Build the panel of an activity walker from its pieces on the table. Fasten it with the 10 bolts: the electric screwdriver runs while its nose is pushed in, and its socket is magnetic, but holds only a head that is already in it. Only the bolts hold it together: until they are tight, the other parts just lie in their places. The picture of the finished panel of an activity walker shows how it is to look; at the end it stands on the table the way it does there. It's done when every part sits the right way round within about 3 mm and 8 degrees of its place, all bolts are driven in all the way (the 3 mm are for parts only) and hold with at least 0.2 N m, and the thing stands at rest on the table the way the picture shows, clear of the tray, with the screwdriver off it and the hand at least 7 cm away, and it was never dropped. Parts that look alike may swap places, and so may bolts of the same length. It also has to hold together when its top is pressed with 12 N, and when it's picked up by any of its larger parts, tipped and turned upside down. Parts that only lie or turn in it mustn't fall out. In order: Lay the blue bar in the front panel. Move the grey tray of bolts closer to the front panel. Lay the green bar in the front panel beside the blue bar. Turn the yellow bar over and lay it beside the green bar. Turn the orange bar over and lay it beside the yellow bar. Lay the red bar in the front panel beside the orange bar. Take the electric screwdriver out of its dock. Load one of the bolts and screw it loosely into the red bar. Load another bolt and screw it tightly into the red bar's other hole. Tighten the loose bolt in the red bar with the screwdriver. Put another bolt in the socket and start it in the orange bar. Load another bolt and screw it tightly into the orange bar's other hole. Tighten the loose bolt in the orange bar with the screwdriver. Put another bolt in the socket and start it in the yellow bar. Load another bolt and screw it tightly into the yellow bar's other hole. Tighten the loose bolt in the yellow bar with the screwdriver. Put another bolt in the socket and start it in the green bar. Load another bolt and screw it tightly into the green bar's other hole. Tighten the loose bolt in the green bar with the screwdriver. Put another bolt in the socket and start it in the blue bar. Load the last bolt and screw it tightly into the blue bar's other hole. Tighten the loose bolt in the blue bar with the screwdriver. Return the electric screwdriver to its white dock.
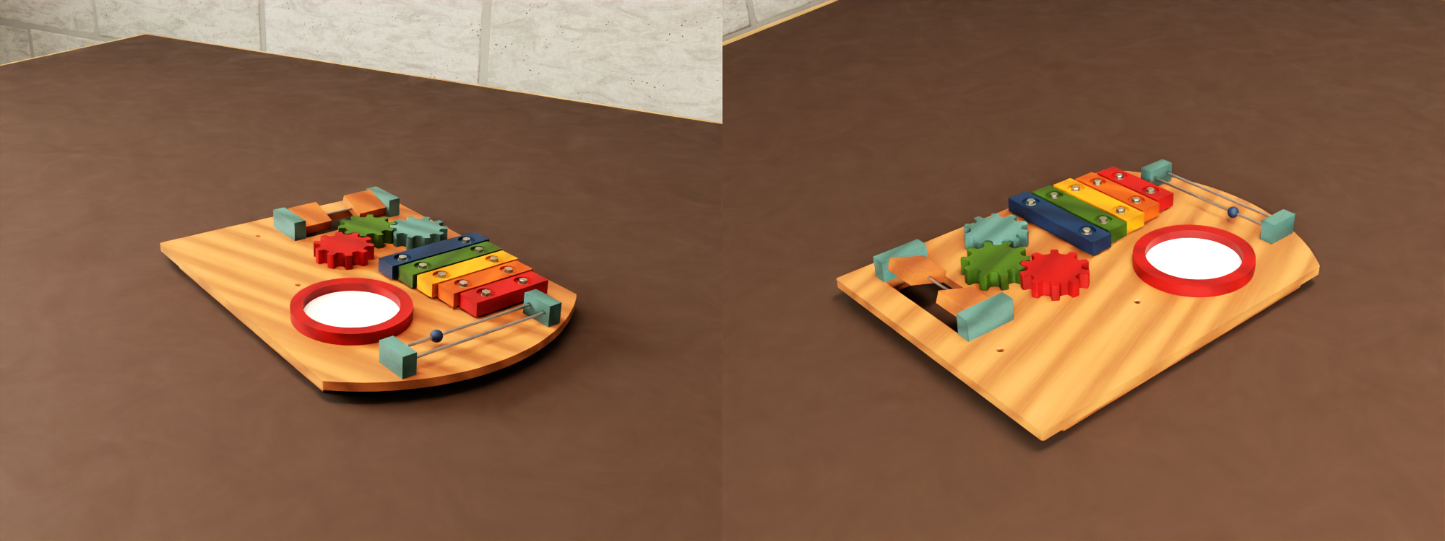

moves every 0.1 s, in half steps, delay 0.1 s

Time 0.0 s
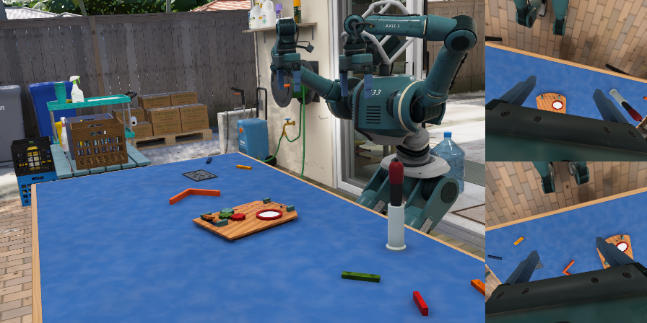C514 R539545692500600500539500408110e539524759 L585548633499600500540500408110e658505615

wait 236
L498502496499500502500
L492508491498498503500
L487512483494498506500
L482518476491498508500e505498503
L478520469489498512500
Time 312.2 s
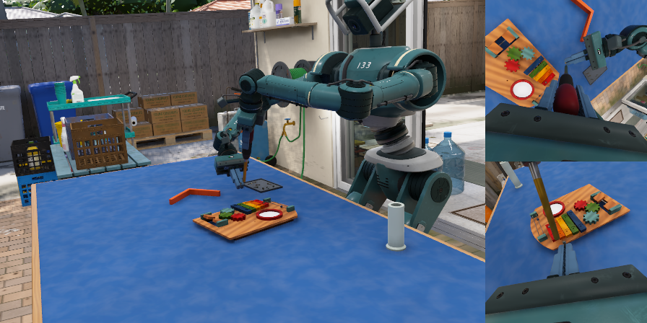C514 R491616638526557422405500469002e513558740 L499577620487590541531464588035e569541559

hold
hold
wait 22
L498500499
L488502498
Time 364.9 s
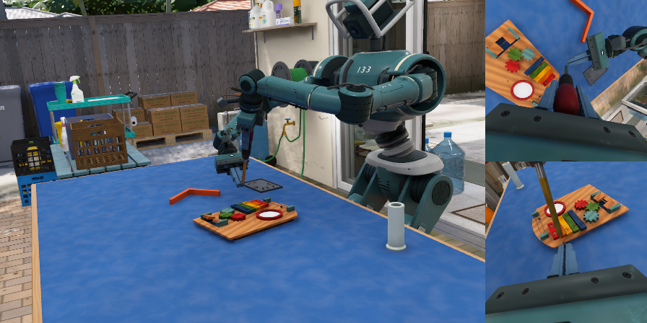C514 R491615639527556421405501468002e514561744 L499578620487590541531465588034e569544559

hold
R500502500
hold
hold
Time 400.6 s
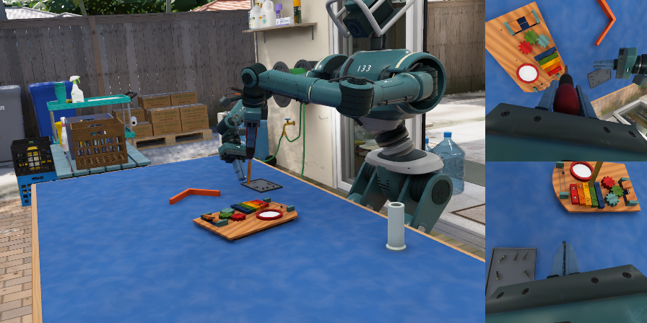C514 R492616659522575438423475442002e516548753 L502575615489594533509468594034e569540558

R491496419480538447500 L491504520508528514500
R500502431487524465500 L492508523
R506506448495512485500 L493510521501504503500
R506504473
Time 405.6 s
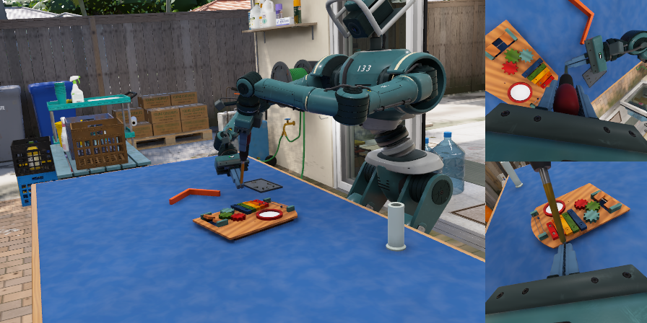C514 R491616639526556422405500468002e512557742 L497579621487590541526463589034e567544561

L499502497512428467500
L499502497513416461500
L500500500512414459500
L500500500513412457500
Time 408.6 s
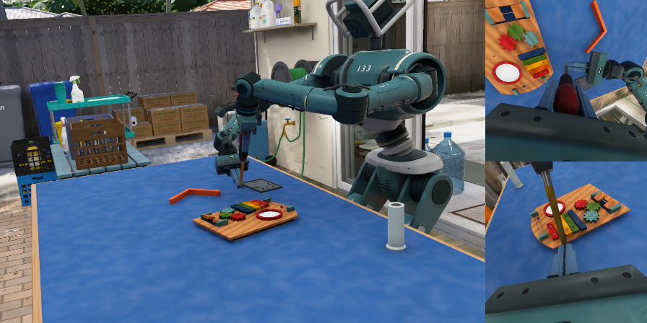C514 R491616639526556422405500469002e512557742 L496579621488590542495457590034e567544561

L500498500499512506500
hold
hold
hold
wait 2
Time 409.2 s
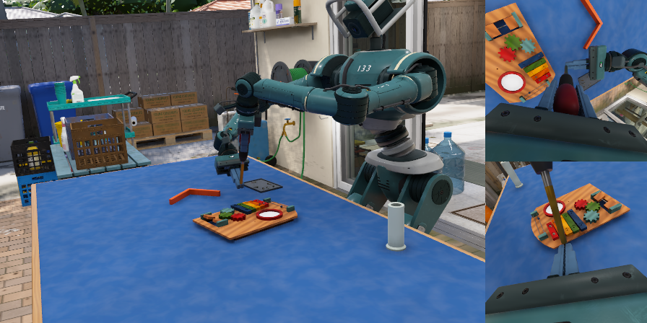C514 R491616639526556422405500469001e512557742 L496579621488590542506459591034e567544561

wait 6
L500498500500496500500
L500498500502486497500
R500500500500500500515 L500500500502482492500
R500500500500500500511 L500500500503486495500
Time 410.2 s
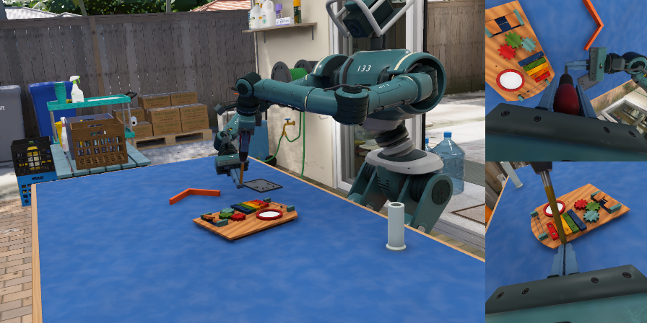C514 R491616639526556422405500469001e512557742 L497579621487590542500458591034e567544561

hold
R500500500
L501494498
L502482492499498497500
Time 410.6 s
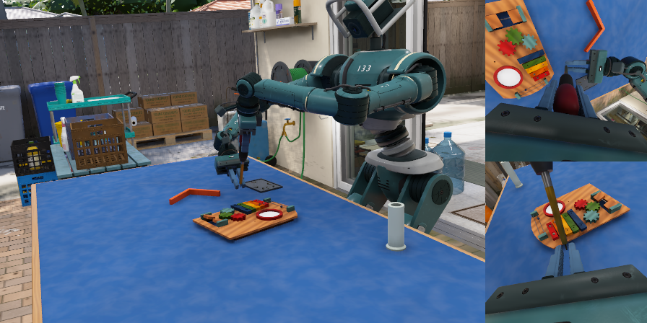C514 R491616639526556422405500469012e512557742 L497580621487590542495457590034e567544561

L504472489494490494500
L507478495484474484500
L508492502475456475500
L508502507470446472500
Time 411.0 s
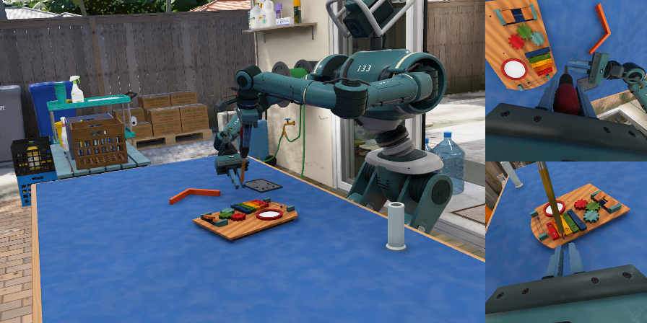C514 R491616639526556422405500469012e512557742 L498576620490594533481465592034e566540562

L508506507466442474500
L508512507464442478500
L509518505468448484500
L505526503480466491500
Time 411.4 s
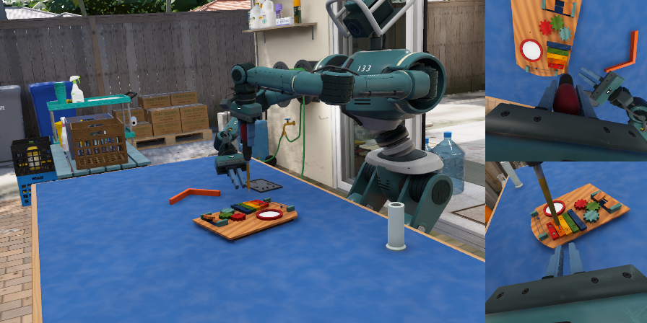C514 R491616639526556422405500469012e512557742 L499578621499600507441494580034e560533571

L502528501492484498500
L500518500498494499500
hold
hold
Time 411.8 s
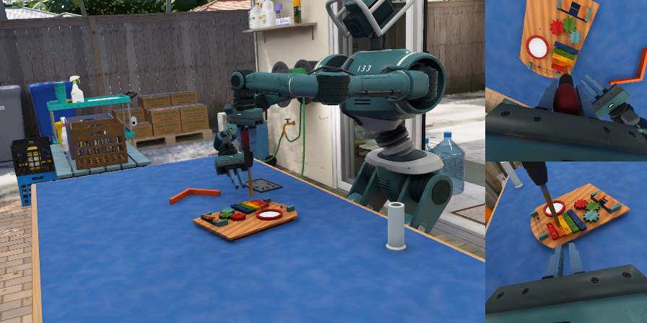C514 R491616639526556422405500469012e512557742 L500582622501600501431500573034e558533575

hold
hold
hold
hold
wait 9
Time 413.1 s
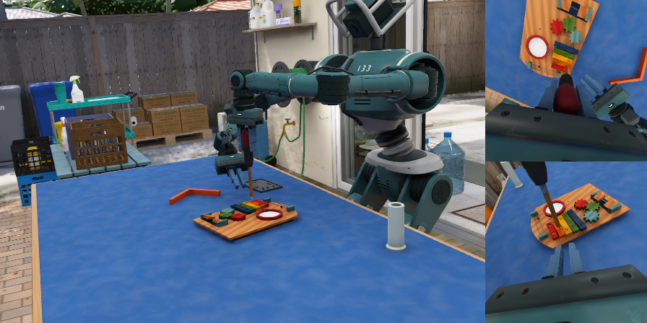C514 R491616639526556422405500469012e512557742 L500582622501600501432500573034e558533575

hold
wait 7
L500500500
L500502500
L500504500
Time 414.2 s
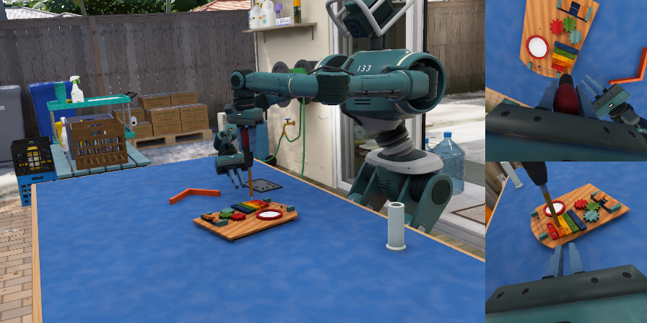C514 R491616639526556422405500469012e512557742 L500582622501600501432500573034e558533575

L500504500
L500502500
L500502500
L500502500
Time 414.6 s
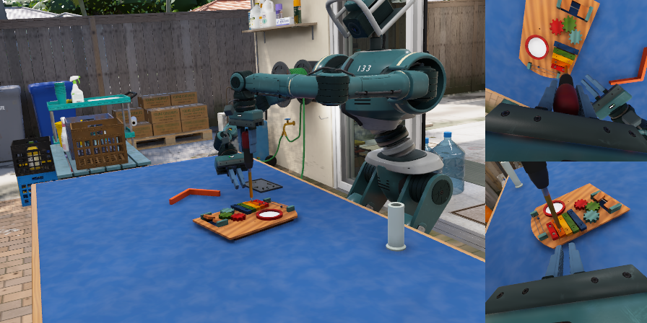C514 R491616639526556422405500469012e512557742 L500583622501600501432500573034e558534575

L500502500
L502502501
L502504501
hold
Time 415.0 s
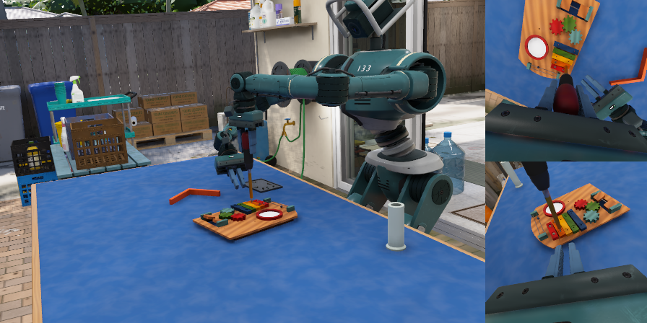C514 R491616639526556422405500469012e512557742 L500584622501600501432500573034e558534575

hold
hold
L500500500
L500502500
L500504500
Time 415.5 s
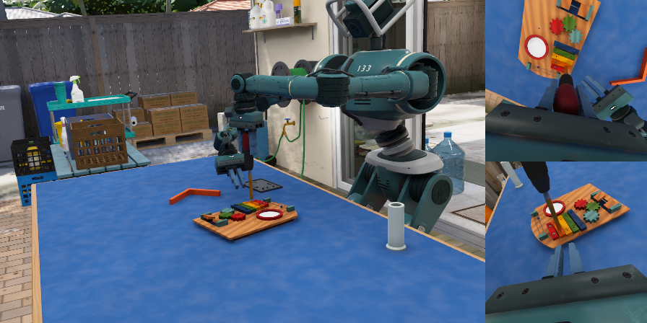C514 R491616639526556422405500469012e512557742 L500585622501600501432500573034e558535575

hold
L502502501
L502502501
L500504500
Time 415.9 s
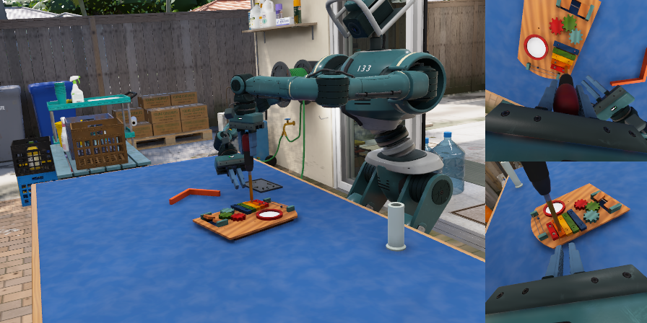C514 R491616639526556422405500469012e512557742 L500586622501600501432500573034e558535575

hold
L500500500
hold
hold
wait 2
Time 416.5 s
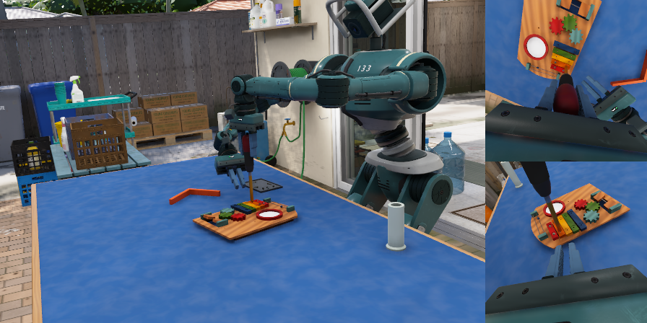C514 R491616639526556422405500469012e512557742 L500586622501600501432500573034e558535575

hold
hold
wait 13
R499500497500500500503
R495498484 L500504500
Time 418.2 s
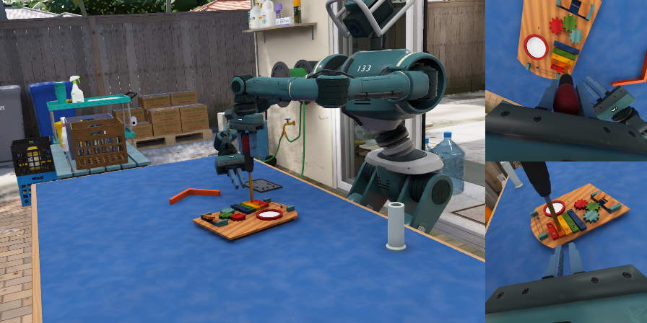C514 R491616639526556422405500469012e512557742 L500586622501600501432500573034e558535575

R489498466500500500495 L500508500
R482498451e482500451 L500510500
R478498442500500500494 L500510500
R477496434
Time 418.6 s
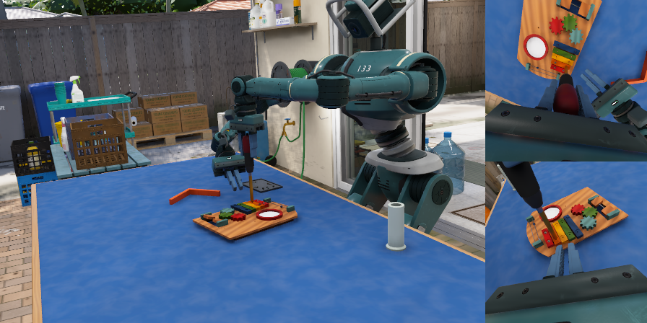C514 R488616631526556422405500468008e510558736 L500587622501600501432500573034e558536575

R478496433 L500508500
R478494433502500501500
R477496434 L499510502
R478504437
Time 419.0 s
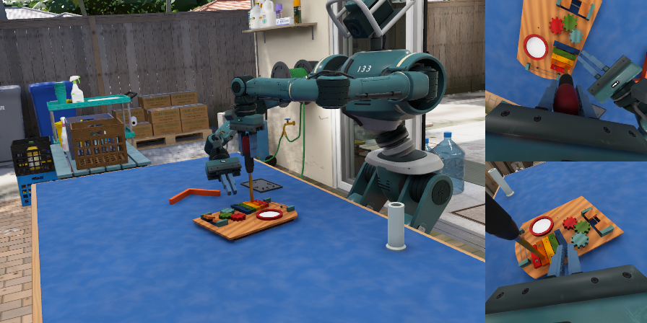C514 R484615617527557422405501468008e508559722 L500587622501600500432500573034e558536575

R482516446
R485526462 L500508500
R489530475
R492528486 L500510500
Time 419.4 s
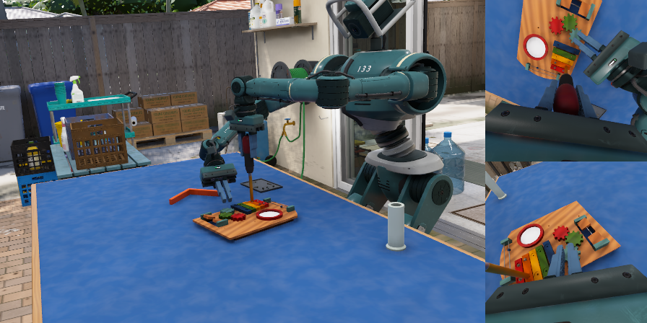C514 R481618608527557422405501468008e508562708 L500587622501600500432500573034e558536575

R495520493
R498516496
R498514499
R498512499
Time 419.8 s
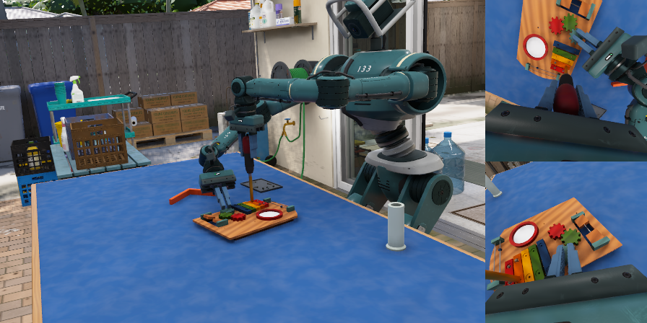C514 R480623606526557422405500468008e510565703 L500587622501600500432500573034e558536575

R498510499
R500514500 L498510499
R501516503
L498510499
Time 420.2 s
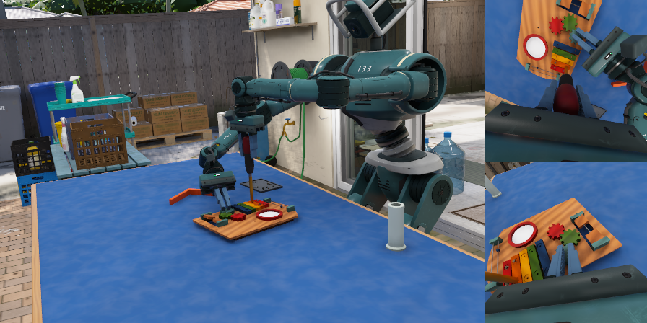C514 R480623605526556421405500468008e510566702 L500587622501600500432500573034e558536575

hold
L500510500
hold
hold
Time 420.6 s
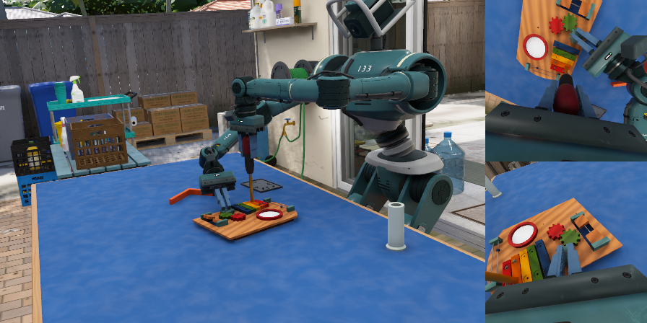C514 R480623605526556421405500468008e510566702 L500588622501600500432500573034e558536575

L498510499
hold
hold
hold
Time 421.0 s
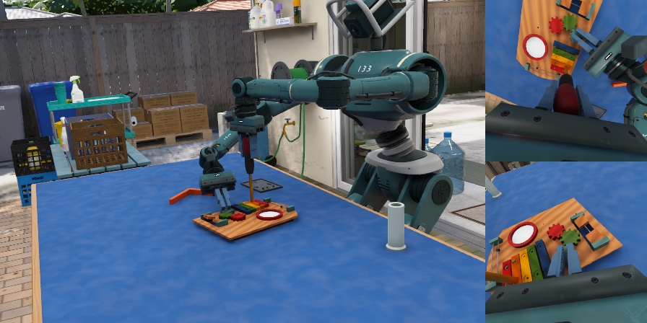C514 R480623605526556421405500468008e510566702 L500588622501600500432500573034e558536575

L500510500
hold
L498510499
hold
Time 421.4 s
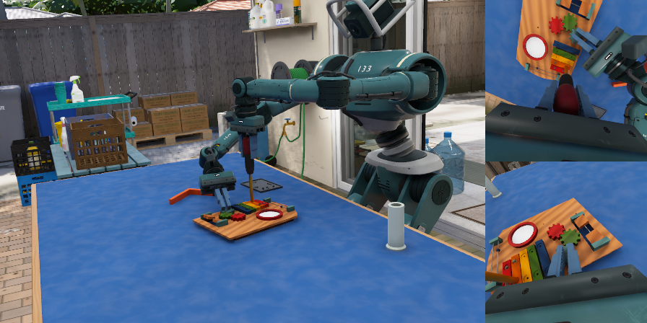C514 R480623605526556421405500468008e510566702 L500588622500600500432500573034e558536575

hold
hold
L500510500
hold
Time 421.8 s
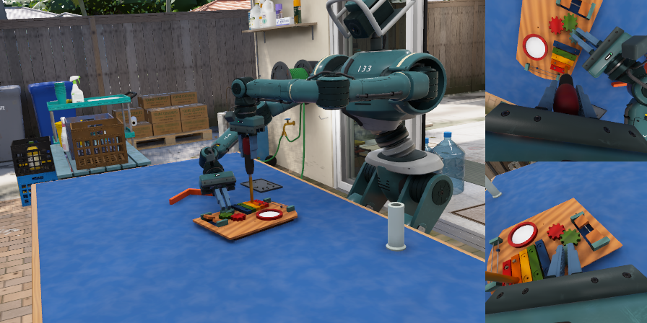C514 R480623605526556421405500468008e510566702 L500588622501600500432500573034e558537575

hold
hold
L498510499
hold
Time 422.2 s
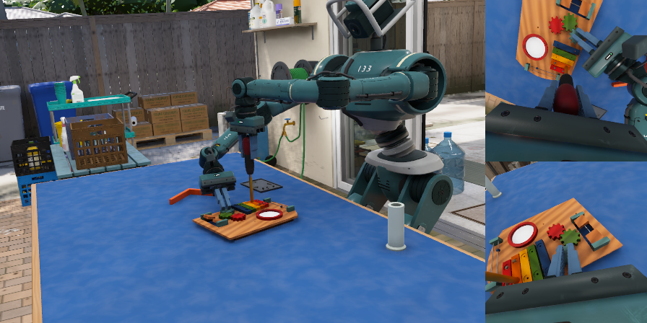C514 R480623605526556421405500468008e510566702 L500588622500600500432500573034e558537575

hold
hold
hold
hold
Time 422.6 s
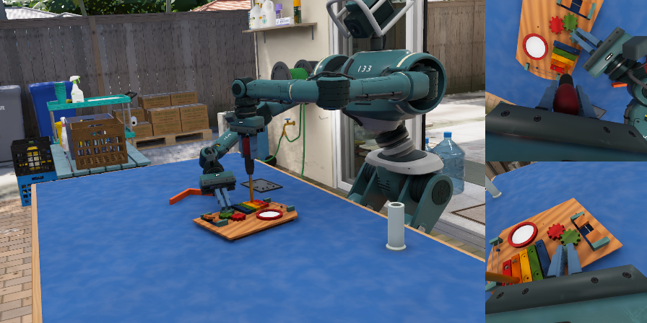C514 R480623605526556421405500468008e510566702 L500588622501600500431500573034e558537575

hold
hold
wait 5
L498504499
L498494499
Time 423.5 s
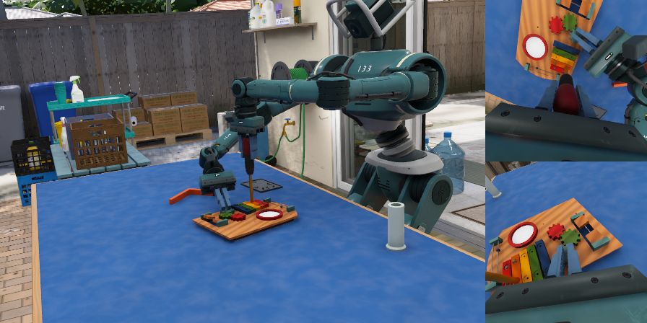C514 R480623605526556421405500468008e510566702 L500588622501600500432500573034e558537575

L498486499
L501482498
L507476492
L517484478
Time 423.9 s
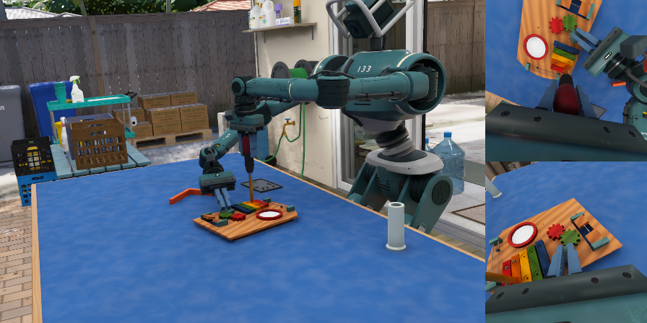C514 R480623605526556421405500468008e510566703 L500586622501600501432500573034e558536575

L524492465
L526500462
L520504470
L510510483
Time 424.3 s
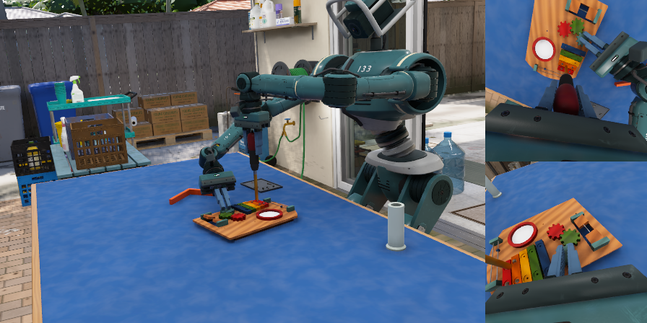C514 R480623605526556421405500468008e510566703 L505584616500600501432500573034e562535568

L503510495
hold
L498500499
hold
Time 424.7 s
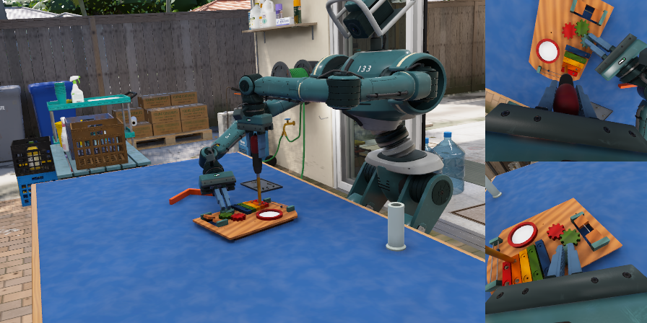C514 R480623605526556421405500468008e510566703 L506586614501600501432500573034e563536566

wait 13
L498502499
hold
L498504499
L498504499
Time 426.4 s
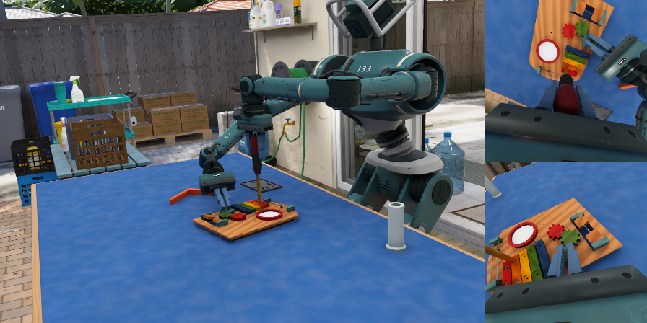C514 R480623605526556421405500468008e510566703 L506586614501600501432500573034e563536566

L497504498
L495506497
L498504496
L500504496
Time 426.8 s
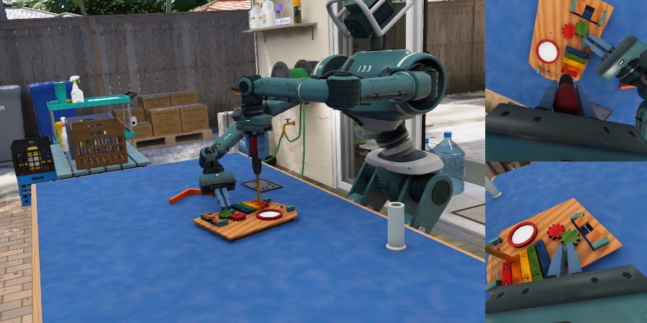C514 R480623606526556421405500468008e510566702 L506586614501600501432500573034e563536566

L504504498
L504504500
L502502504
L500502504
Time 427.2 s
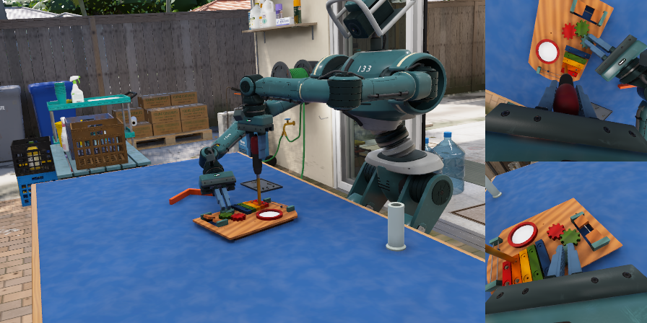C514 R480623605526556421405500468008e510566703 L507586614500600501431499573034e564536565

L495502504
L495504502
L494502499
L496502495
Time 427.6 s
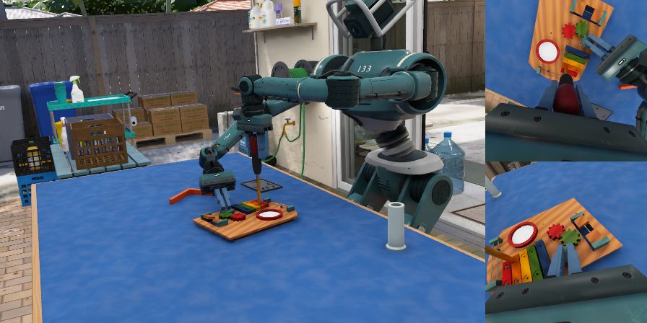C514 R480623605526556421405500468008e510566702 L506586614501600500432501573034e563536567

L499502497
L501502498
hold
hold
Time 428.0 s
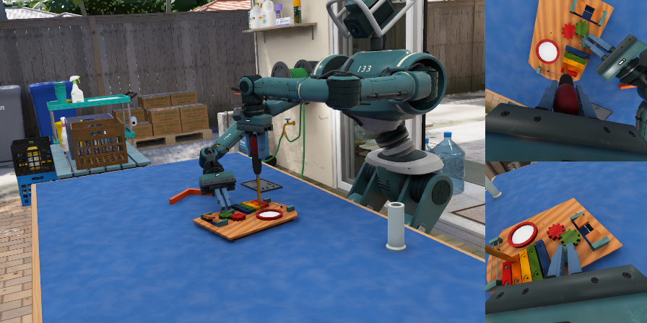C514 R480623605526556421405500468008e510566702 L506586614501600501432500573034e563536566

hold
hold
hold
hold
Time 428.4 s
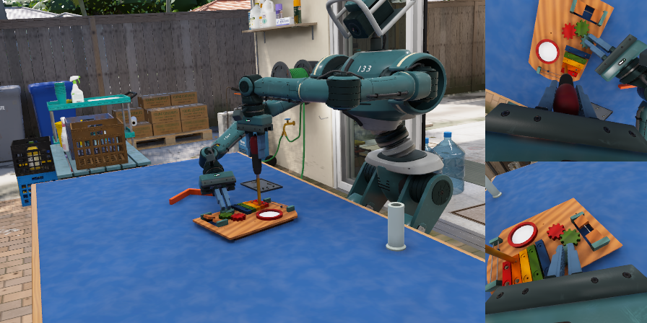C514 R480623605526556421405500468008e510566702 L506586614501600501432500573034e563536566

hold
hold
hold
hold
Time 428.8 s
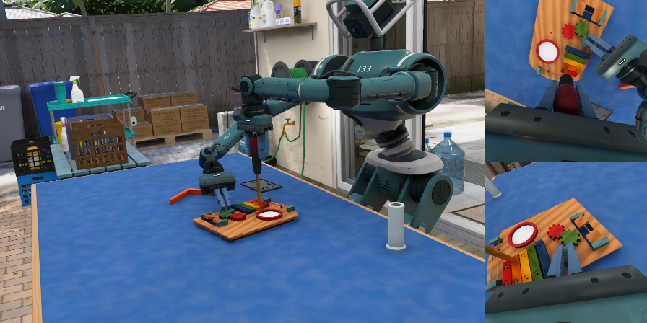C514 R480623605526556421405500468008e510566702 L506586614501600501432500573034e563536566

hold
hold
hold
hold
